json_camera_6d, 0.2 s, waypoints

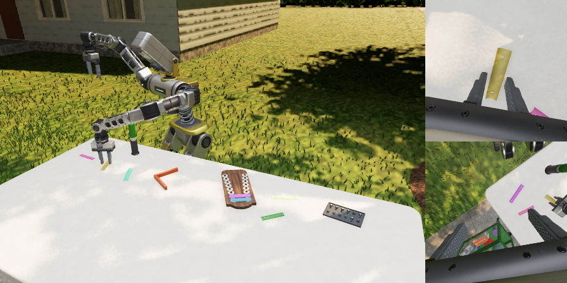R -693 -399 1826, 2 90 43, 67 31 -67, 110. L -576 109 1682, 2 90 43, -100 -1 6, 33. Base. Camera 835, -2 -90 -43
{"right": {"position": [-0.693, -0.399, 1.826], "rotation": [0.741, -0.302, 0.600, 0.672, 0.307, -0.674], "gripper": 0.110}, "left": {"position": [-0.576, 0.109, 1.682], "rotation": [-0.056, 0.427, -0.903, -0.998, -0.007, 0.058], "gripper": 0.033}, "base": [0.000, 0.000, 0.000]}

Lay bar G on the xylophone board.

{"right": {"position": [-0.693, -0.399, 1.825], "rotation": [0.741, -0.302, 0.600, 0.672, 0.307, -0.674], "gripper": 0.110}, "left": {"position": [-0.576, 0.111, 1.683], "rotation": [-0.056, 0.426, -0.903, -0.998, -0.007, 0.058], "gripper": 0.033}, "base": [0.000, 0.000, 0.000]}
